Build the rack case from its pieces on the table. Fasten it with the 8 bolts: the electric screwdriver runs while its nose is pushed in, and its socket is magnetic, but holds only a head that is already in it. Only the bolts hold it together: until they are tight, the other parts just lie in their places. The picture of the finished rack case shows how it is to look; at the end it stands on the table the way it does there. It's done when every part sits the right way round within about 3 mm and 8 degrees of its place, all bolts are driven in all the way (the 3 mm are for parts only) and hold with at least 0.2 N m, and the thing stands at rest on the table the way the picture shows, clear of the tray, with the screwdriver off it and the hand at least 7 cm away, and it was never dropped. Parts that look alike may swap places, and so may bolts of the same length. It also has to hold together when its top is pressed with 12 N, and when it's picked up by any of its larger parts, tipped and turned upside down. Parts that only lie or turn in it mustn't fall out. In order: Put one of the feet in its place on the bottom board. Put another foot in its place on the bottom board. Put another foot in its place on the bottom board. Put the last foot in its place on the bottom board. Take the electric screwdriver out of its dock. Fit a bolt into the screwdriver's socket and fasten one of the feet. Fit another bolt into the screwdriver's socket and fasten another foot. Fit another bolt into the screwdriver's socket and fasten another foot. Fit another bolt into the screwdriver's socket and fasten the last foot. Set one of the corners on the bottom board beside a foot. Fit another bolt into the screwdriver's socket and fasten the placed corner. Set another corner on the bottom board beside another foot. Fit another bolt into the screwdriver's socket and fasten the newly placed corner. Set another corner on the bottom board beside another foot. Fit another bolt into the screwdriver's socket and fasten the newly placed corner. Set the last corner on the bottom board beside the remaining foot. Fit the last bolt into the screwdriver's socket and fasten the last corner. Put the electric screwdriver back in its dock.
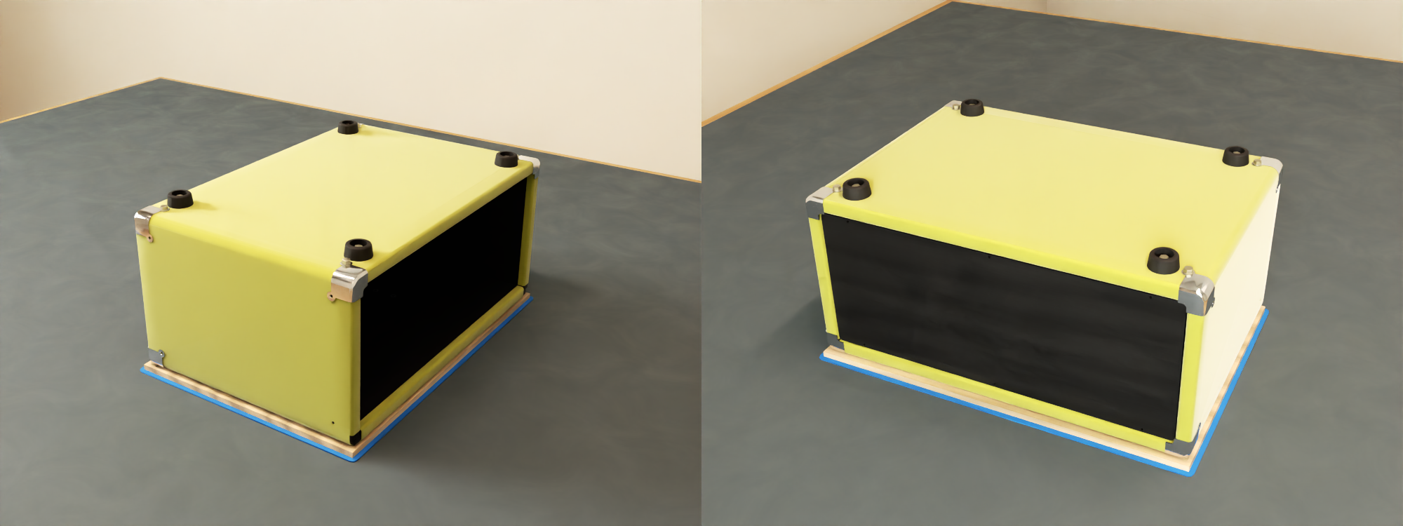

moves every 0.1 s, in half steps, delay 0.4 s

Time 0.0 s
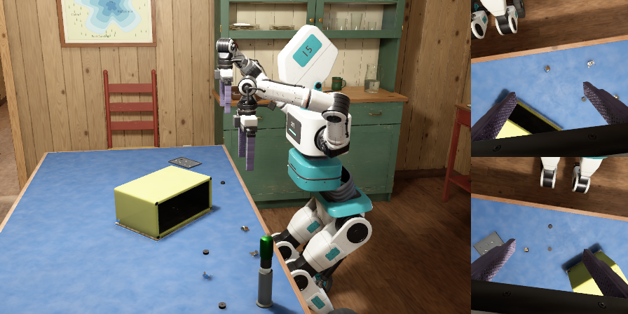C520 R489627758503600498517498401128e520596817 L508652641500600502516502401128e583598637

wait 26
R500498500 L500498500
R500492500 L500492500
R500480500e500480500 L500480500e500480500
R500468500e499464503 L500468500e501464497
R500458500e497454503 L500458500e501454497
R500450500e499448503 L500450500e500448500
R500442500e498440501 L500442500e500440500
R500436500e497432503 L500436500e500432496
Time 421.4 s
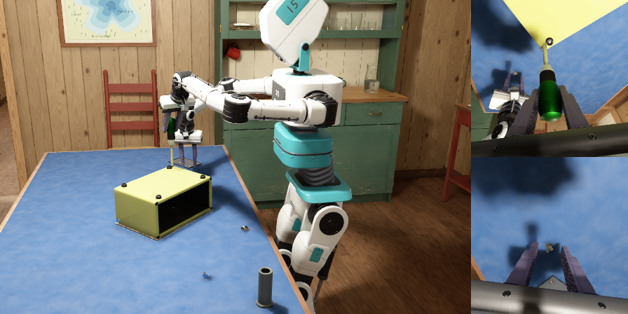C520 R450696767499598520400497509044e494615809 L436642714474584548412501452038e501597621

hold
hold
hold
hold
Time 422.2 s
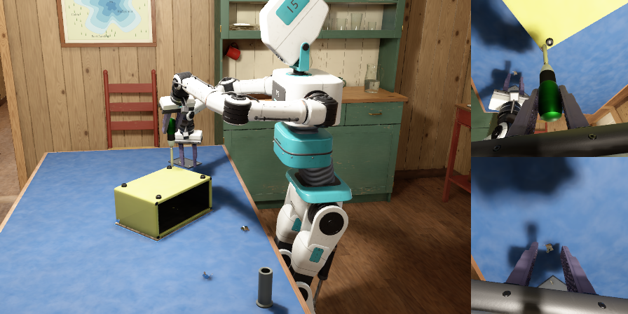C520 R450696768499598520400497509044e494615809 L436643714475584548412501452038e501597621

hold
hold
hold
hold
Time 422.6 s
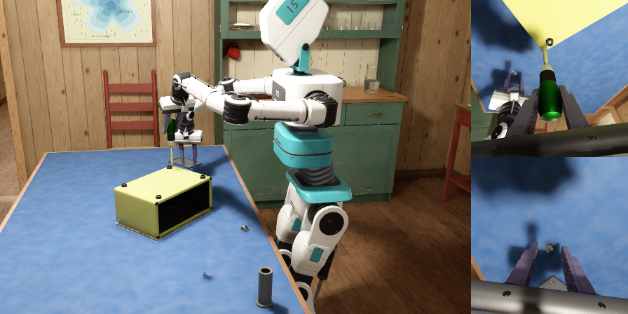C520 R450696768499598520400497509044e494615809 L435643714475584548412501452038e501597621

hold
L499510498
hold
L499510498
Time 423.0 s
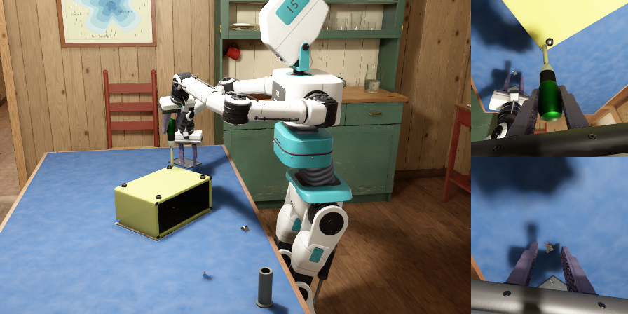C520 R450696768499598520400497509044e494615809 L435643714475584548412501452038e501597621

L500510500
hold
L500510500
L499510498
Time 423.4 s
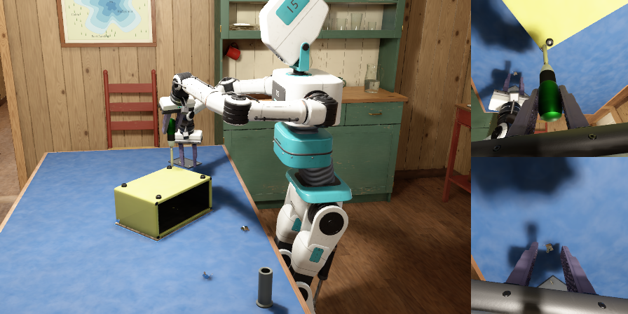C520 R450696768499598520400497509044e494615809 L435643714475584548412501452038e501597621

hold
L499510498
L500510500
hold
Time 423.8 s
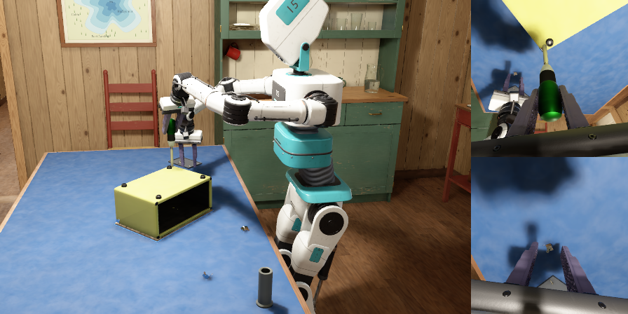C520 R450696768499598520400497509044e494615809 L436643714475584548412501452038e501597621

L500510500
hold
L499512498
hold
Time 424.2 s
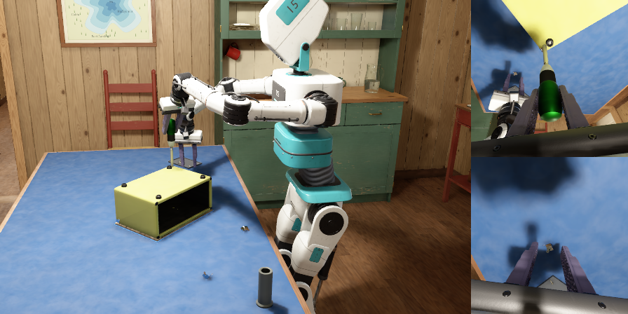C520 R450696767499598520400497509044e494615809 L435643714475584548412501452038e501597621

hold
hold
hold
hold
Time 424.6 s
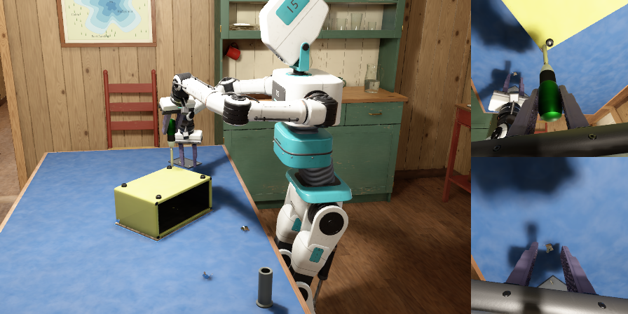C520 R450696768499598520400497509044e494615809 L435644714475584548412501452038e501597621

hold
hold
hold
hold
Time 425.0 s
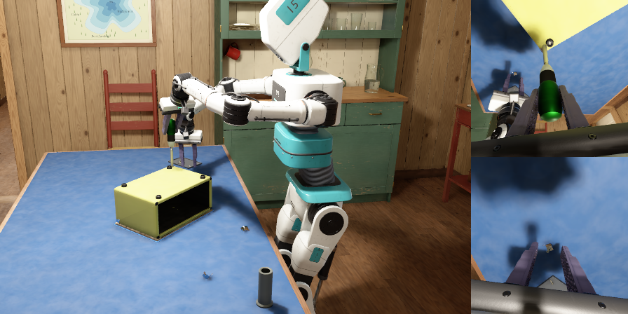C520 R450696768499598520400497509044e494615809 L435644714475584548412501452038e501597621

hold
hold
hold
hold
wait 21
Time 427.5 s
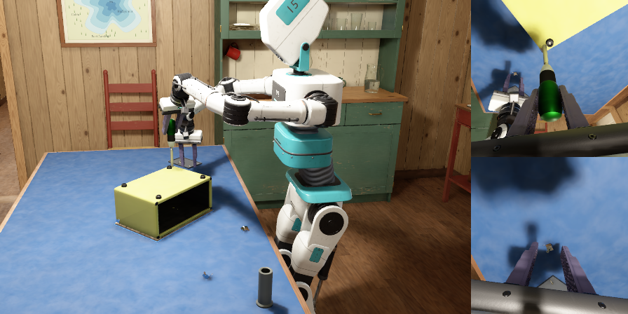C520 R450696768499598520400497509044e494615809 L435644714475584548412501452038e501597621

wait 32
R500502500500498500496
R501504502502496499500 L499508498
R500508504507492501500 L499506498
R502514506514484503500 L499500498
R506520508521474504500 L499494498
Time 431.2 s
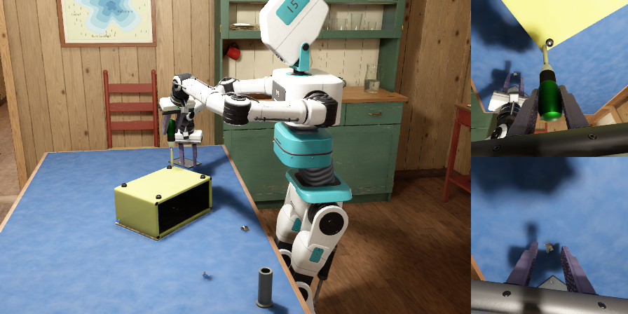C520 R450696767499598520400497509044e494615809 L435644714475584548412501452038e501597621

R506524513528468505496 L500482500
R505526515534464507500 L500464500
R506524513533464505497 L502452499
R507522510529468503500 L500456500
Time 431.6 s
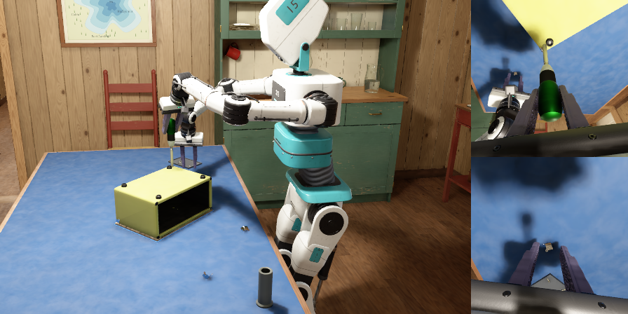C520 R451699769494596529400495496040e493617807 L435643714475584548412501452038e501597621

R504518509524478500500 L498464501
R503512507516486502500 L500472500
R502506504509492500500 L502484499
hold
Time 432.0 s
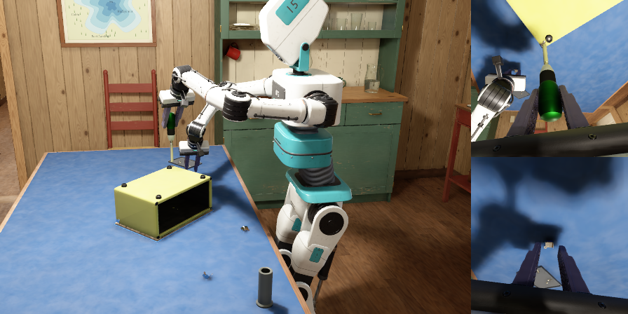C520 R452704772481586548405496469033e490620801 L436635714475584547412501452038e501593623

hold
hold
hold
hold
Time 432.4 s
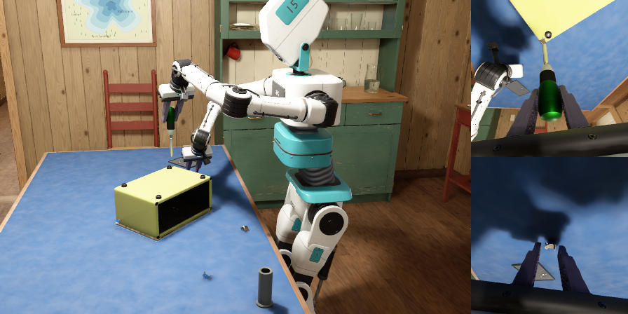C520 R452706772477581553407499462033e489621798 L435631714475584548412501452038e501592623

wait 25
R501502502
R500506504
R497512508
R496514511
R498514510e501498502
R498514510
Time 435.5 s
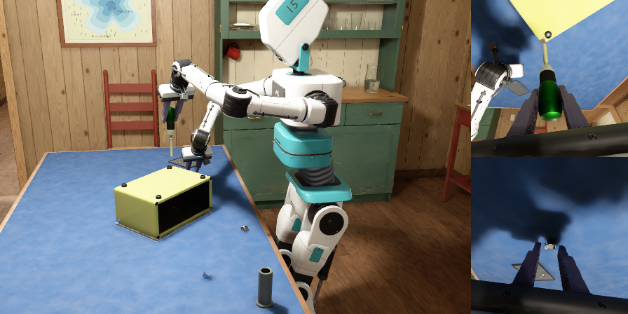C520 R452706773477582553407499462033e489622798 L435631714475584548412501452038e501592623

R496512506
R500508504
R501504502
hold
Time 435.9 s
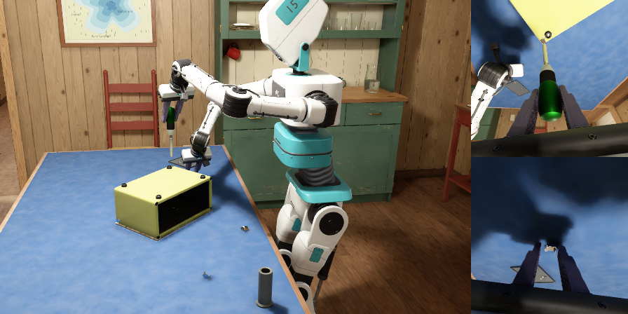C520 R452709775477582553407499462033e489622799 L435631714475584548412501452038e501592623

hold
R500500500500500500495
hold
hold
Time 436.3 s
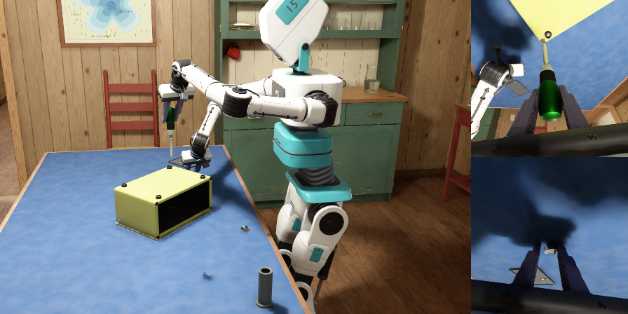C520 R451711776477582553407499462033e490623799 L435631714475584548412501452038e501592623

hold
R500500500500500500495
hold
R500500500500500500495
hold
R500500500500500500495
